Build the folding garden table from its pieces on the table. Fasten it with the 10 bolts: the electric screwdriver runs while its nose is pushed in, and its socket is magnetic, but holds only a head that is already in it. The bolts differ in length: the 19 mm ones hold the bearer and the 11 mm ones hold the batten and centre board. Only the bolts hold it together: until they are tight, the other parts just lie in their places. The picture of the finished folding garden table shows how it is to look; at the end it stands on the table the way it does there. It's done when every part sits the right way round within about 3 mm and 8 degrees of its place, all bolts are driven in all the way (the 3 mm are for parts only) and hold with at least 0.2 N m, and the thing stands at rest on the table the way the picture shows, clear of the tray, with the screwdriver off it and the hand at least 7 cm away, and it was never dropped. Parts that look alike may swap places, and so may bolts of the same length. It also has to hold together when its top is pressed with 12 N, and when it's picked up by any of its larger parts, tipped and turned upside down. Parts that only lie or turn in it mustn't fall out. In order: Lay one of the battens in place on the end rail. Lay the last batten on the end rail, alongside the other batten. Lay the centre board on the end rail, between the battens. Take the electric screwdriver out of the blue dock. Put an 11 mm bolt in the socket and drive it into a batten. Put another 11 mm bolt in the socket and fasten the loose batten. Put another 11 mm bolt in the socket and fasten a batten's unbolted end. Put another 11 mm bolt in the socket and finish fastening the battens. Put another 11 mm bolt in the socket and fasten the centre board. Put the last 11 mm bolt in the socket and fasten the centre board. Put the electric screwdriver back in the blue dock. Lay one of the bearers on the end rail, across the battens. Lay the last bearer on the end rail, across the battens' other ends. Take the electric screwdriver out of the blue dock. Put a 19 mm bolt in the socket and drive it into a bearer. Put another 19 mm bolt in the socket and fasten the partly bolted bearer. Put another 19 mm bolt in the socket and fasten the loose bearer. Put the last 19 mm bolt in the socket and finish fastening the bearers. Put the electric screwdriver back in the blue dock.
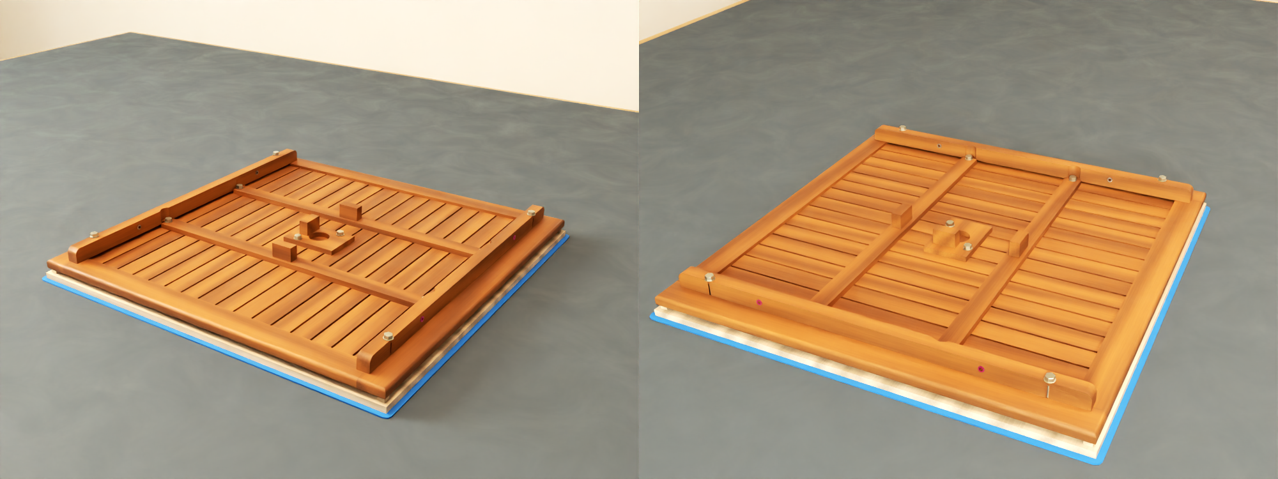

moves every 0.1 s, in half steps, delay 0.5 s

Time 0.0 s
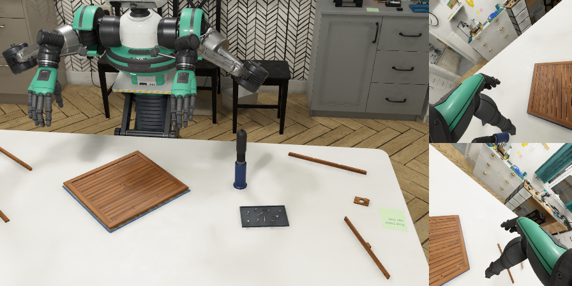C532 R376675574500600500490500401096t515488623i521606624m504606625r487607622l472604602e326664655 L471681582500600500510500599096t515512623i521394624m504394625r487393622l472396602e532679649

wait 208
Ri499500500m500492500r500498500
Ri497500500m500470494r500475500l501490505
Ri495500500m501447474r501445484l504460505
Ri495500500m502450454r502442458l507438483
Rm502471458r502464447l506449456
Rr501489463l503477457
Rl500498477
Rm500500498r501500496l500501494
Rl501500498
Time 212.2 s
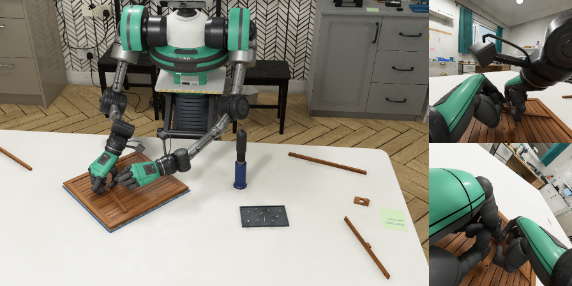C532 R407751575496600500437498423009t518530606i517565608m506543574r490540566l479539560e399719675 L418737574416554512542549576000t521456580i518452625m506456575r490460566l477461560e516713653

hold
hold
R500500500
hold
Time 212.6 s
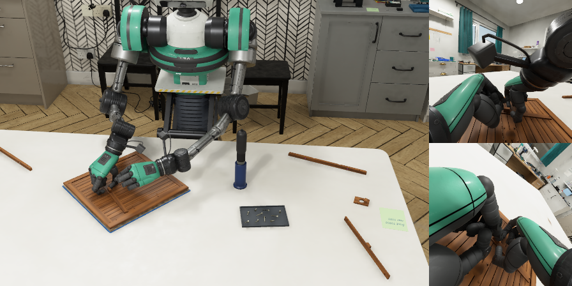C532 R407751576496600500437498423010t518529607i517565608m506543574r490540566l479539560e399719675 L418737574416554512542549576000t521456580i518452625m506456575r490460566l477461560e516713653

hold
hold
hold
hold
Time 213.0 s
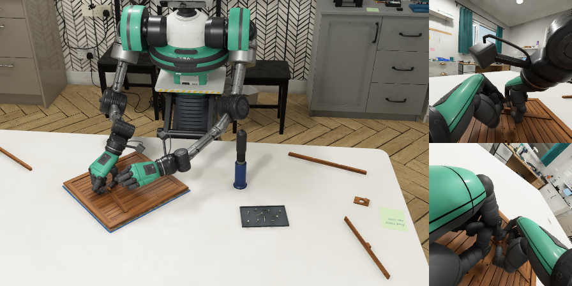C532 R407752576496600500437498423010t517529607i517565608m506543574r490540566l479539560e399719676 L418737574416554512542549576000t521456580i518452625m506456575r490460566l477461560e516713653

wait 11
Rt501500500
hold
hold
Rt500500499
hold
hold
hold
hold
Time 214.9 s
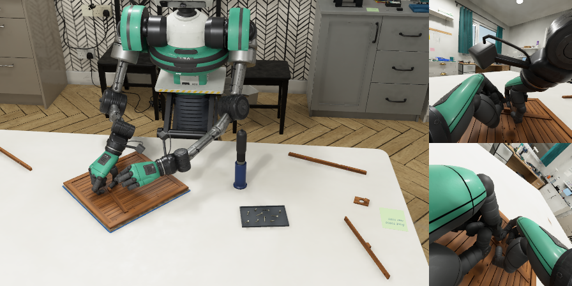C532 R407752576496600500437498423010t518529607i517565608m506543574r490540566l479539560e399719676 L418737574416554512542549576000t521456580i518452625m506456575r490460566l477461560e516713653

Rt499500501
hold
hold
hold
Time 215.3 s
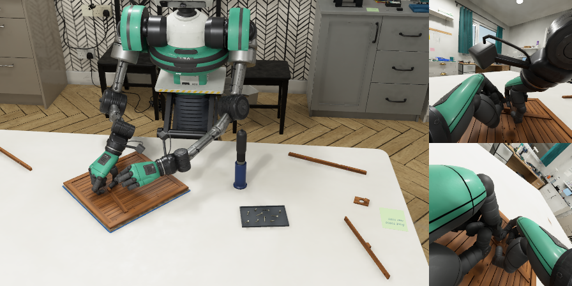C532 R407752576496600500437498423010t518529606i517565608m506543574r490540566l479539560e399719676 L418737574416554512542549576000t521456580i518452625m506456575r490460566l477461560e516713653

hold
hold
hold
hold
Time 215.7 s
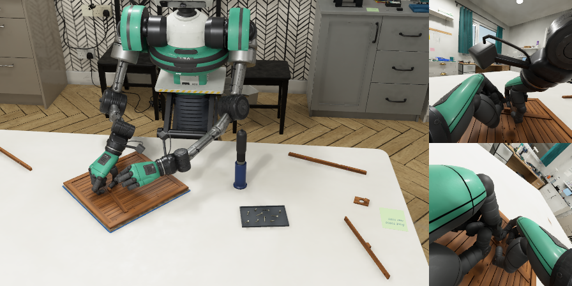C532 R407752576496600500437498423010t517529606i517565608m506543574r490540566l479539560e399719676 L418737574416554512542549576000t521456580i518452625m506456575r490460566l477461560e516713653

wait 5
Rt501500500
hold
hold
hold
hold
Rt499500500
hold
hold
hold
L497500501e502494494
L493504500
L488508497
R500500500 L481514497e480490490
L479516496
L478516498
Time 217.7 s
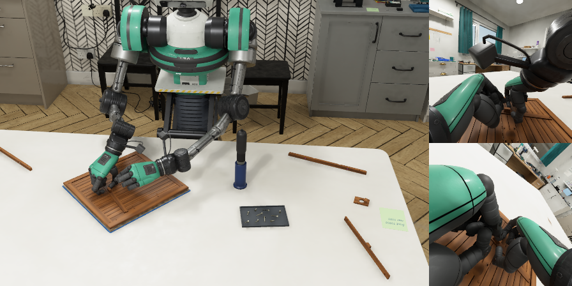C532 R407752576496600500437498423010t517529607i517565608m506543574r490540566l479539560e399719676 L418737574416554512542549576000t521456580i518452625m506456575r490460566l477461560e516713653

L479514499
L484514499e479482491
L494514498
L498512499
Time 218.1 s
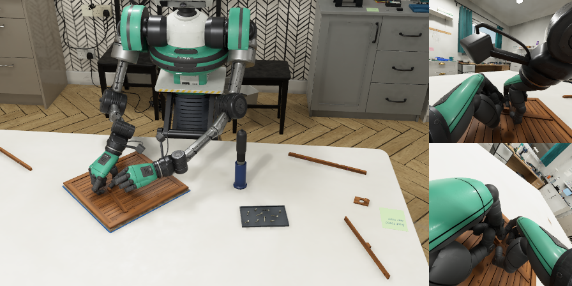C532 R407752576496600500437498423010t517529607i517565608m506543574r490540566l479539560e399719676 L416739573416553512542549576000t521456580i518452625m506456575r490460566l477461560e514711652

L500510500
L500506500e500494493
Rt501500500
hold
